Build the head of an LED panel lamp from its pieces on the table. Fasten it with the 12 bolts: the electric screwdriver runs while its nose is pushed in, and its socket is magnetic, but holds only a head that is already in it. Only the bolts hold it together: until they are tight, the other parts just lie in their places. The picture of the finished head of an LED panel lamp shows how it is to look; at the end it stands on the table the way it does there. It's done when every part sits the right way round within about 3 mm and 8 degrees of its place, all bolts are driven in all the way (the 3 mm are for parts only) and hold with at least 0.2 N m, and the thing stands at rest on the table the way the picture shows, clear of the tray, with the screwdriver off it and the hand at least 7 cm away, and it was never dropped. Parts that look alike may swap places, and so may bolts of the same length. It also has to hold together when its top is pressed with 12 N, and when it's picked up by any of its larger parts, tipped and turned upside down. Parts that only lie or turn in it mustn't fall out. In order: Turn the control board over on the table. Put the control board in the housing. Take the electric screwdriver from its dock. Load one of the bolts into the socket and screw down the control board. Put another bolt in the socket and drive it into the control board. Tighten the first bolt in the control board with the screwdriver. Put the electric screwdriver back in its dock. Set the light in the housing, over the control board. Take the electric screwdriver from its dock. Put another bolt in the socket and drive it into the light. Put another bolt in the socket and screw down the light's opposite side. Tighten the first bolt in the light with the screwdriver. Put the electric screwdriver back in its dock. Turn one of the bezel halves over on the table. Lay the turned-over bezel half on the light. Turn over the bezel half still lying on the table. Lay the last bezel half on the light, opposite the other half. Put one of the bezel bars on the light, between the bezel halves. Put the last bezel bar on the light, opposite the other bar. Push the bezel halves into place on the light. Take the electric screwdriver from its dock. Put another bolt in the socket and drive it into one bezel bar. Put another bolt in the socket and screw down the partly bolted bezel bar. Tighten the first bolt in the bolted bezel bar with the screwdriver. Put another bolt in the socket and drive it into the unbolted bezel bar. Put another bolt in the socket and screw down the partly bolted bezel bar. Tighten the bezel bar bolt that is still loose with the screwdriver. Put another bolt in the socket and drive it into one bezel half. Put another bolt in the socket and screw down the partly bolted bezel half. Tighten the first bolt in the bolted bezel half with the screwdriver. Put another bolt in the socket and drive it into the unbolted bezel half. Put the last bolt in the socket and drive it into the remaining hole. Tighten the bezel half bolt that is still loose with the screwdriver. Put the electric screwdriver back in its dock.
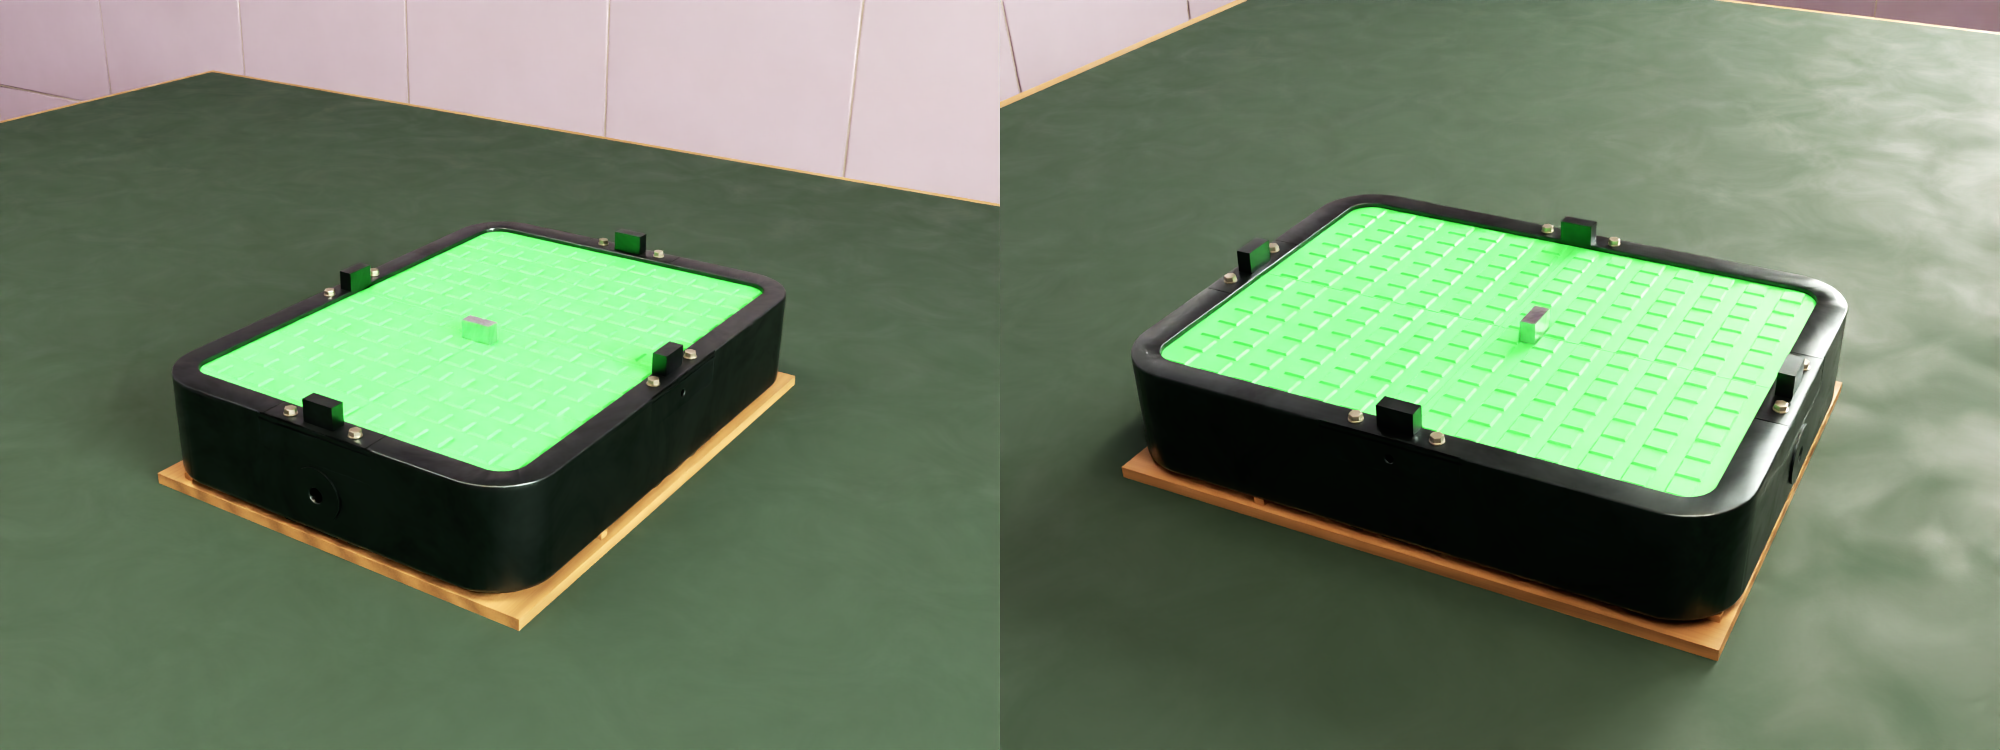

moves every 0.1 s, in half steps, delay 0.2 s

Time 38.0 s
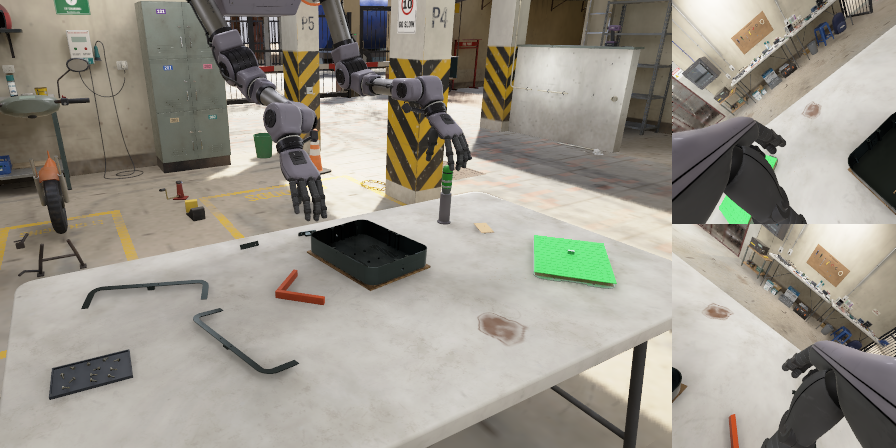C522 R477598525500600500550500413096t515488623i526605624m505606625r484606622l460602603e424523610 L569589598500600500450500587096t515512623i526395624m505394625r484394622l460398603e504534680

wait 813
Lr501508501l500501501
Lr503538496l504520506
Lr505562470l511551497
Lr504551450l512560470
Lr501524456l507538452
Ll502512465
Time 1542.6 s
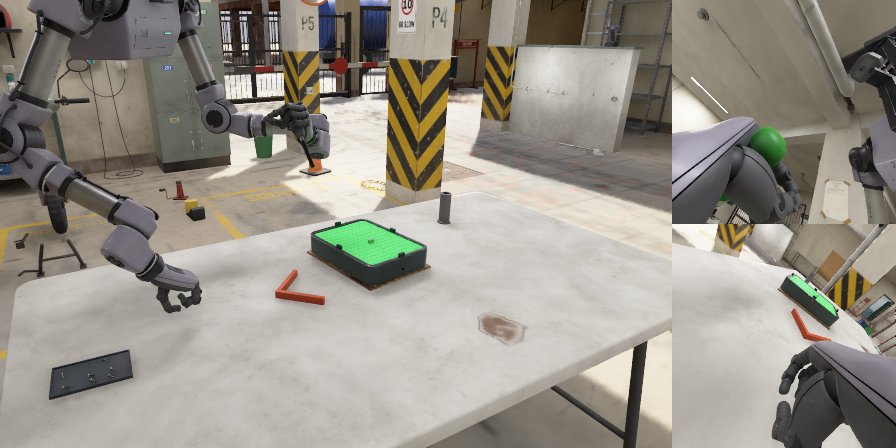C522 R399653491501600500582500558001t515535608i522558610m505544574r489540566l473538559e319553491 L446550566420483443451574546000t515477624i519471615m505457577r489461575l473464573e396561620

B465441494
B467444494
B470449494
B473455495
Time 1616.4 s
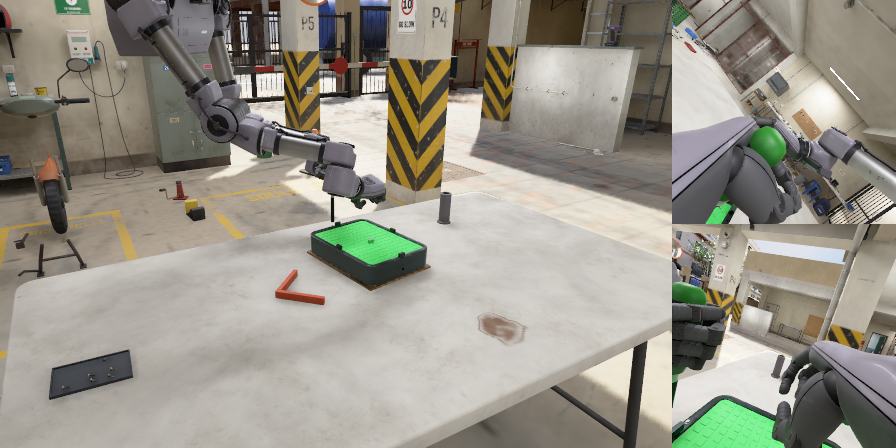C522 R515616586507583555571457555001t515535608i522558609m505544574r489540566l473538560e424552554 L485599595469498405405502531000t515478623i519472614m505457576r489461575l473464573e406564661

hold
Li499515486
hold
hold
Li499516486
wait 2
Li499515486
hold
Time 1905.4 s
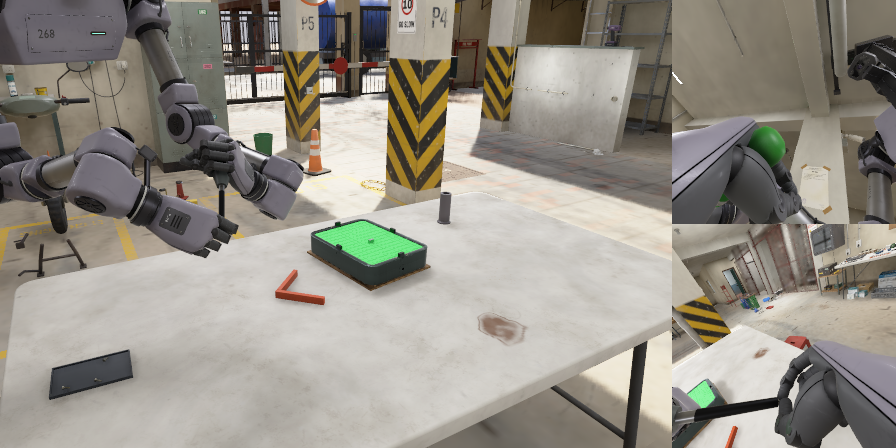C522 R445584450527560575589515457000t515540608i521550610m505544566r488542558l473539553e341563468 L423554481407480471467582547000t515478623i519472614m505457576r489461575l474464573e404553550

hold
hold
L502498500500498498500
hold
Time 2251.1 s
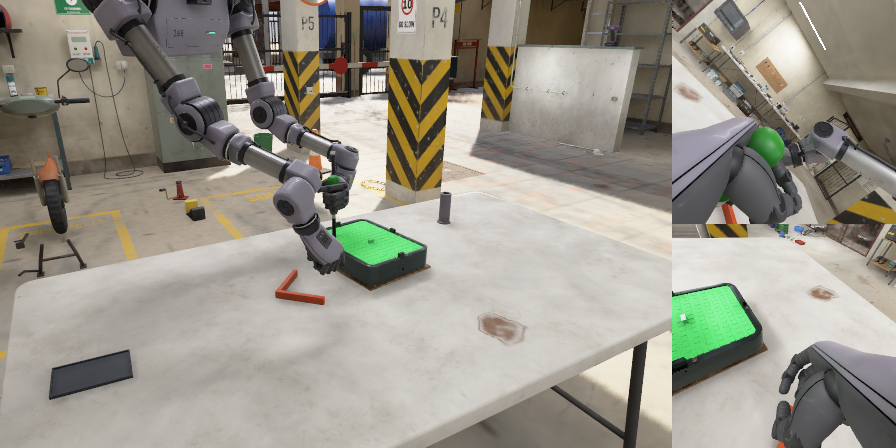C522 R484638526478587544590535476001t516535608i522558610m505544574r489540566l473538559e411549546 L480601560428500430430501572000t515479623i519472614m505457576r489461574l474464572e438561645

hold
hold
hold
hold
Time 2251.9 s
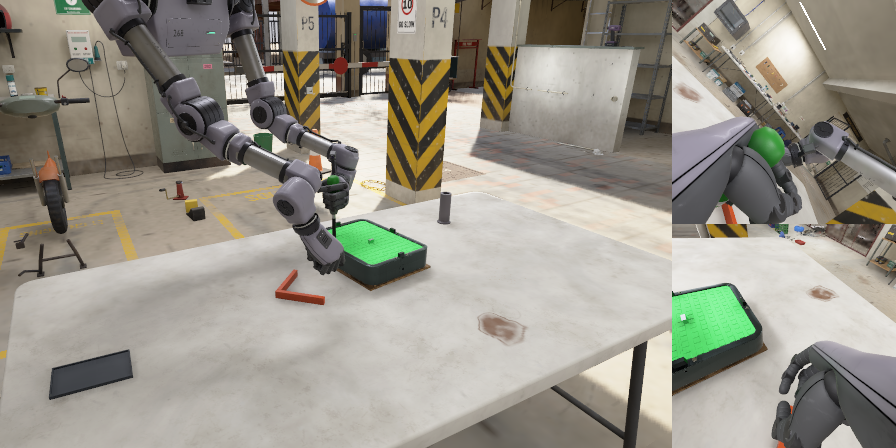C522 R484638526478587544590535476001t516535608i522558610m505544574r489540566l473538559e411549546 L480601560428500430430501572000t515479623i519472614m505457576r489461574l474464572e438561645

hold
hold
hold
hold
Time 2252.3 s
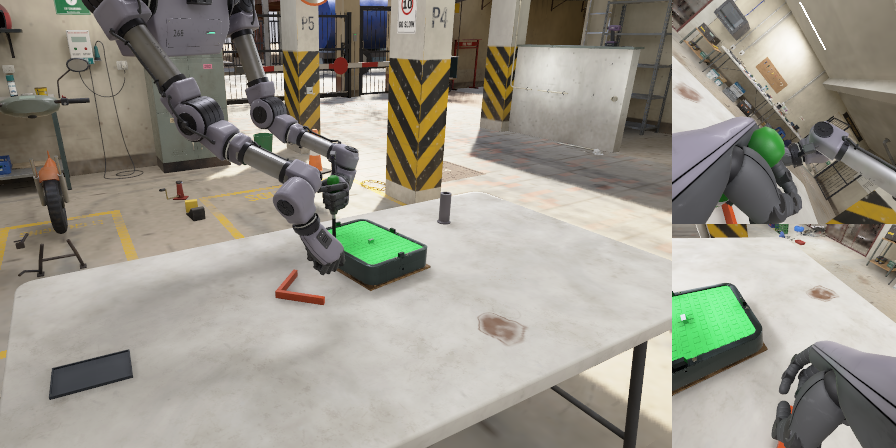C522 R484638526478587544590535476001t516535608i522558610m505544574r489540566l473538559e411549546 L480601560428500430430501572000t515479623i519472614m505457576r489461574l474464572e438561645

Li499515487
B500501499
Li499514487 B500504496
B500504496
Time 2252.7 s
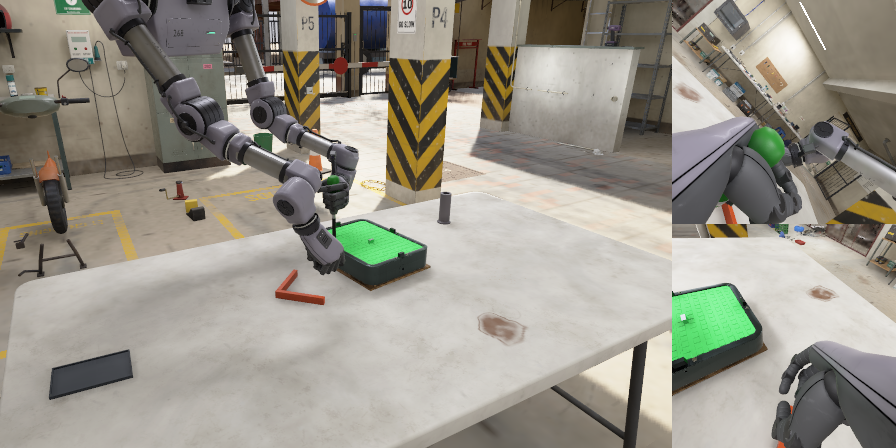C522 R484638526478587544590535476001t516535608i522558610m505544574r489540566l473538559e411549546 L480601560428500430430501572000t515478623i519472614m505457576r489461574l474464572e438561645

hold
Li499515487
hold
hold
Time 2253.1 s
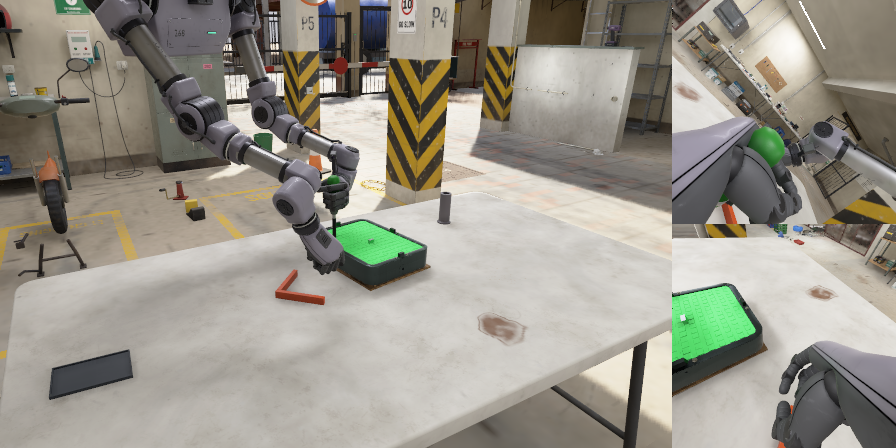C522 R484638526478587544590535475001t516535608i522558610m505544574r489540566l473538559e411549546 L480601560428500431431501572000t515478623i519472614m505457576r489461574l474464572e438561645

Li499515487
hold
hold
hold
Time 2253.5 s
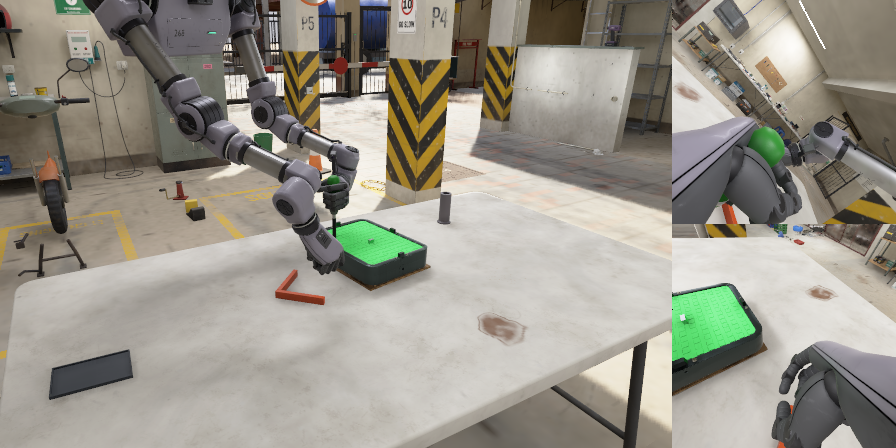C522 R484638526478587544590535475001t516535608i522558610m505544574r489540566l473538559e411549546 L480601560428500431431501572000t515478623i519472615m505457576r489461574l474464572e438561645

hold
hold
hold
hold
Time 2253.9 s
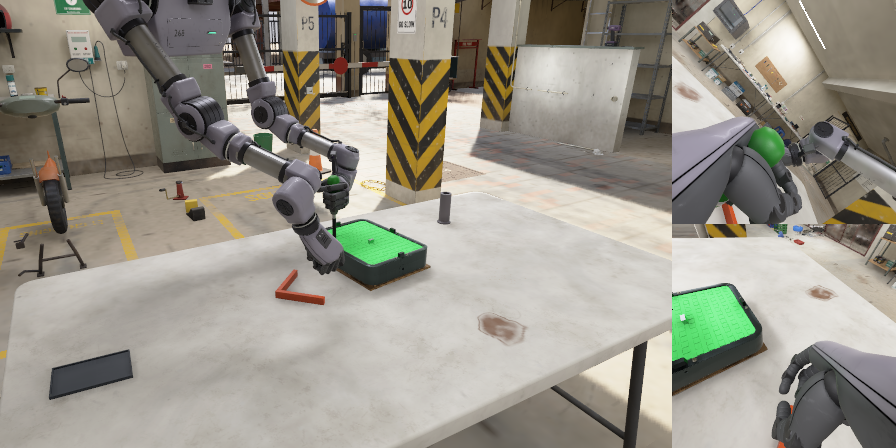C522 R484638526478587544590535475001t516535608i522558610m505544574r489540566l473538559e411549546 L480601560428500431431501572000t515478623i519472615m505457576r489461574l474464572e438561645

hold
hold
hold
hold
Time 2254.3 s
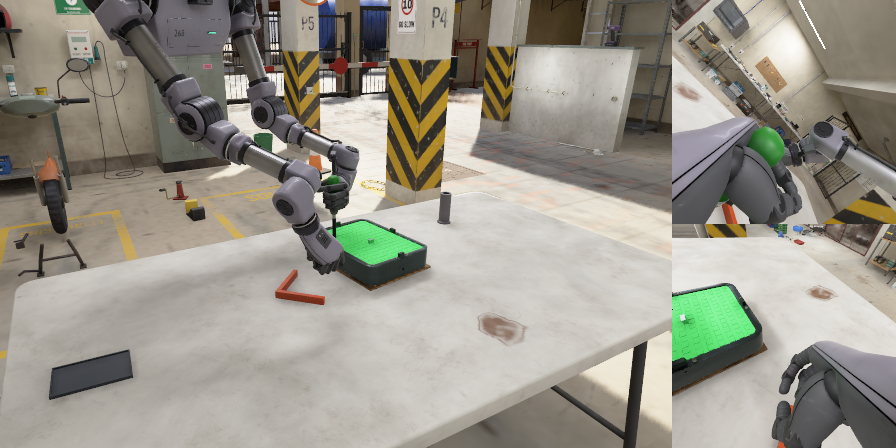C522 R484638526478587544590535475001t516535608i522558610m505544574r489540566l473538559e411549546 L480601560428500431431501572000t515478623i519472614m505457576r489461574l474464572e438561645

hold
hold
hold
hold
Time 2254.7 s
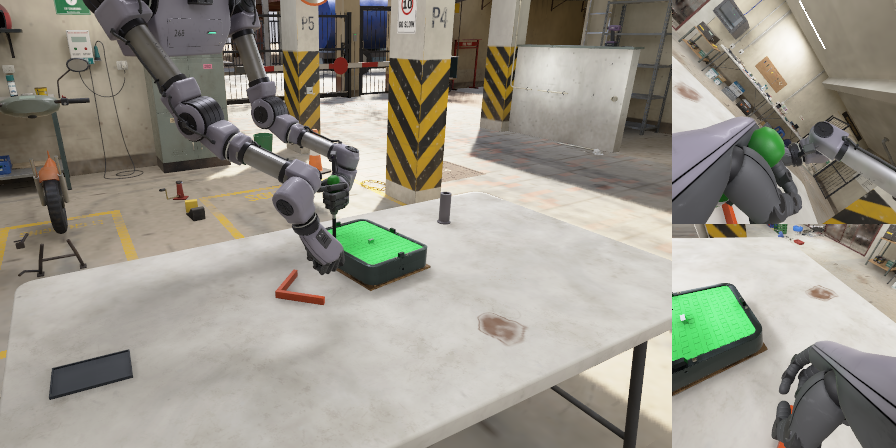C522 R484638526478587544590535475001t516535608i522558610m505544574r489540566l473538559e411549546 L480601560428500431431501572000t515478623i519472614m505457576r489461574l474464572e438561645

hold
hold
hold
hold
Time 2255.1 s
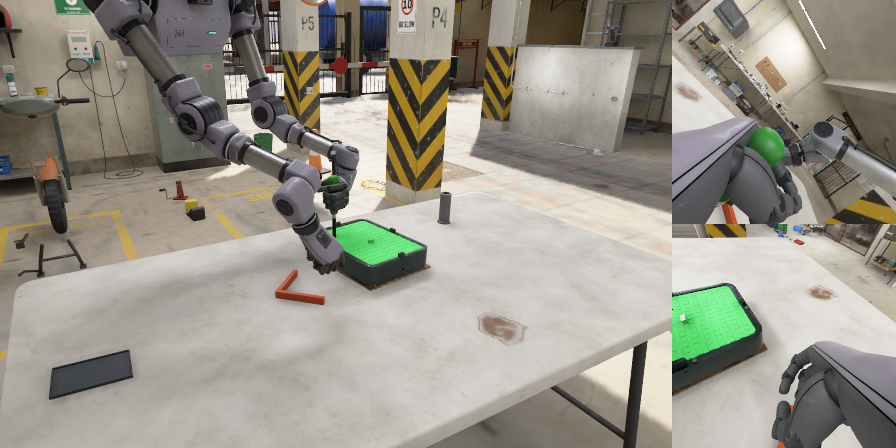C522 R484638526478587544590535475001t516535608i522558610m505544574r489540566l473538559e411549546 L480601560428500431431501572000t515479623i519472614m505457576r489461574l474464572e438561645

hold
hold
hold
hold
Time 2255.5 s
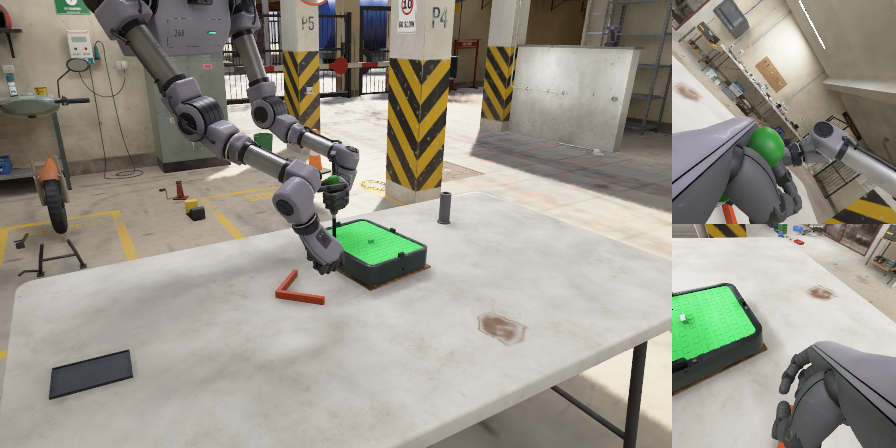C522 R484638526478587544590535475001t516535608i522558610m505544574r489540566l473538559e411549546 L480601560428500431431501572000t515479623i519472614m505457576r489461574l474464572e438561645

hold
hold
hold
R500502500 L500502500
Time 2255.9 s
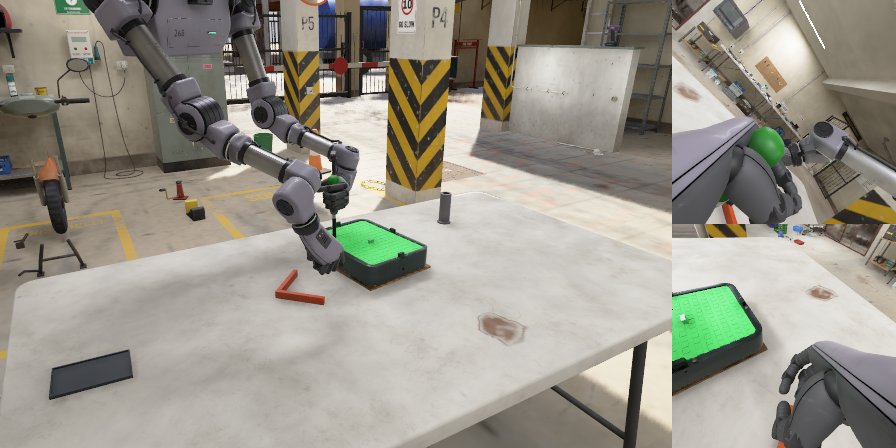C522 R484638526478587544590535475001t516535608i522558610m505544574r489540566l473538559e411549546 L480601560428500431431501572000t515479623i519472614m505457576r489461574l474464572e438561645

R500506500e500506500 L500504500e500506500
L502504500
L502502500
R502500500
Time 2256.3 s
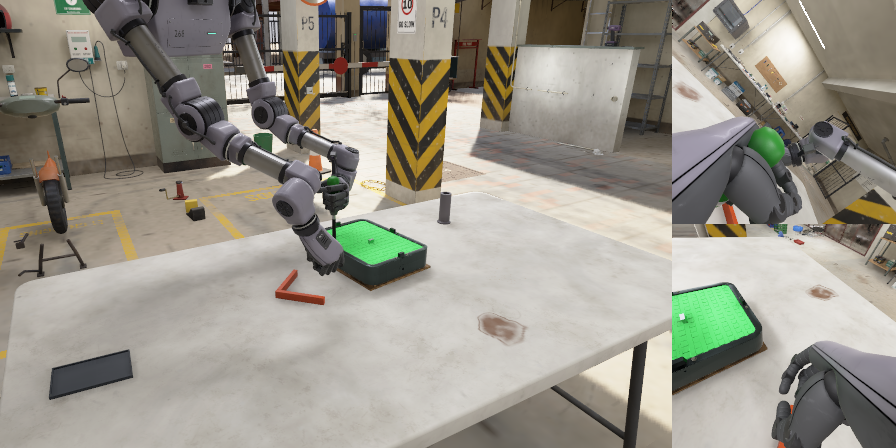C522 R484639526478587544590535475001t516535608i522558610m505544574r489540566l473538559e411550546 L480602560428500431431501572000t515479623i519472614m505457576r489461574l474464572e438562645

hold
hold
hold
hold
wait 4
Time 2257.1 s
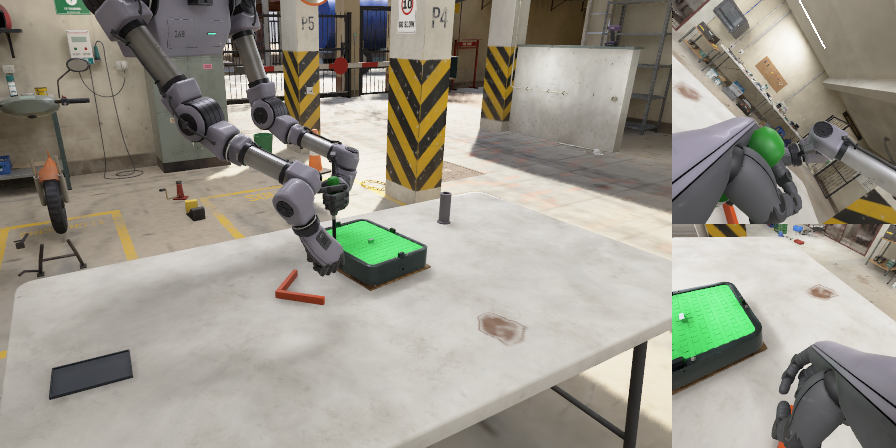C522 R484639526478587544590535475001t516535608i522558610m505544574r489540566l473538559e412550546 L480602560428500431431501572000t515479623i519472614m505457576r489461574l474464572e438562645

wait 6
R500496500 L501496502
R500488500e498492501 L501488502e502490500
R500482502e500482500 L502482500e504482499
L502486499
hold
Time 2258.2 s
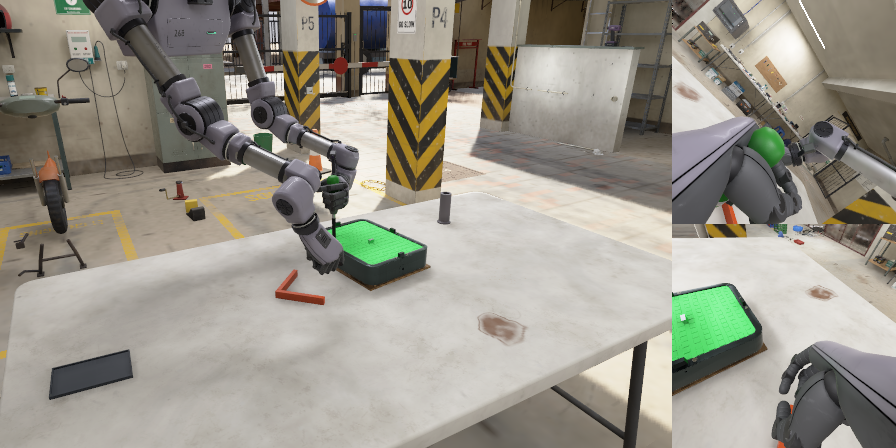C522 R484636526478587544590535475001t516535608i522558610m505544574r489540566l473538559e411548546 L480600560428500431431501572000t515479623i519472614m505457576r489461574l474464572e438560645

hold
hold
hold
L502498500
hold
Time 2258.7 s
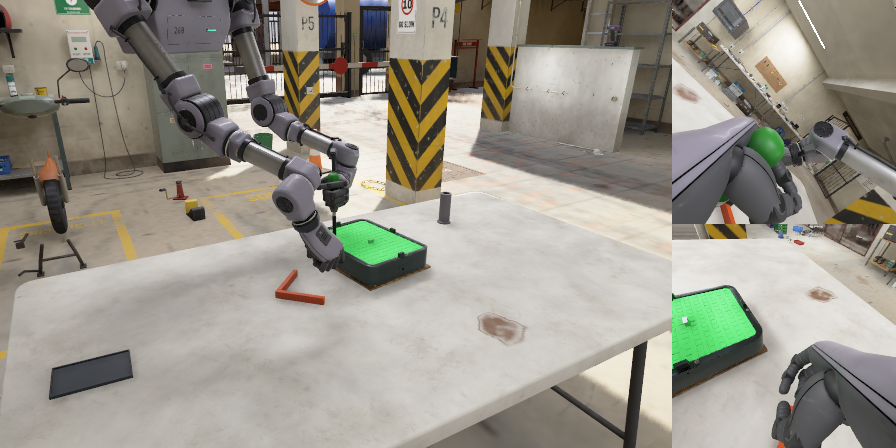C522 R484636527478587544590535475001t516535608i522558610m505544574r489540566l473538559e411548546 L480599560428500431431501572000t515479623i519472614m505457576r489461574l474464572e438559645

L502500500500500500500
L500500500
hold
hold
hold
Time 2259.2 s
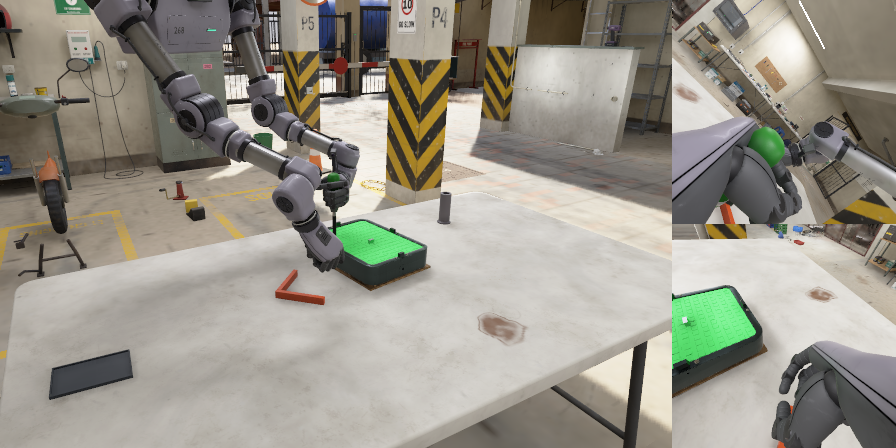C522 R484636527478587544590535475001t516535608i522558610m505544574r489540566l473538559e411548546 L480599560428500431431501572000t515479623i519472614m505457576r489461574l474464572e438559645

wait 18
Li499515487
hold
Li499514487
hold
hold
Li499515487
hold
hold
hold
hold
hold
hold
hold
hold
hold
hold
hold
hold
hold
hold
hold
hold
Li499514487
hold
hold
Li499515487
hold
hold
hold
hold
hold
hold
hold
hold
hold
hold
hold
hold
hold
hold
hold
hold
Li499514487
hold
hold
Li499515487
hold
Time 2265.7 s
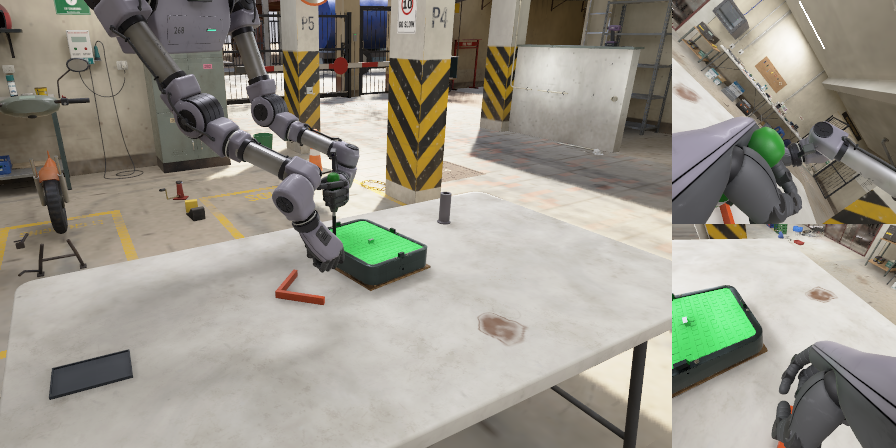C522 R484636527478587544590535475001t516535608i522558610m505544574r489540566l473538559e411548546 L480599560428500431431501572000t515479623i519472614m505457576r489461574l474464572e438559645

hold
hold
hold
hold
hold
hold
hold
hold
hold
hold
hold
hold
hold
hold
hold
Li499514487
hold
hold
Li499515487
hold
hold
hold
hold
hold
hold
hold
hold
hold
hold
hold
hold
hold
hold
hold
hold
Li499514487
hold
hold
Li499515487
hold
hold
hold
hold
hold
hold
hold
hold
hold
hold
hold
hold
hold
hold
hold
hold
Li499514487
hold
hold
Li499515487
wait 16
Li499514487
hold
hold
Li499515487
hold
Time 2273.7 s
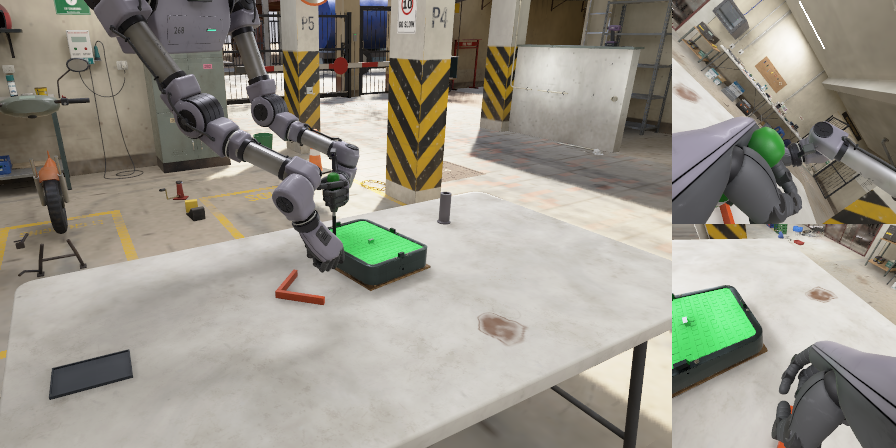C522 R484636527478587544590535475001t516535608i522558610m505544574r489540566l473538559e411548546 L480599560428500431431501572000t515479623i519472614m505457576r489461574l474464572e438559645

hold
hold
hold
hold
hold
hold
hold
hold
hold
hold
hold
hold
hold
hold
hold
Li499514487
hold
hold
Li499515487
hold
hold
hold
hold
hold
hold
hold
hold
hold
hold
hold
hold
hold
hold
hold
hold
Li499514487
hold
hold
Li499515487
hold
hold
hold
hold
hold
hold
hold
hold
hold
hold
hold
hold
hold
hold
hold
hold
Li499514487
hold
hold
Li499515487
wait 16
Li499514487
hold
hold
Li499515487
hold
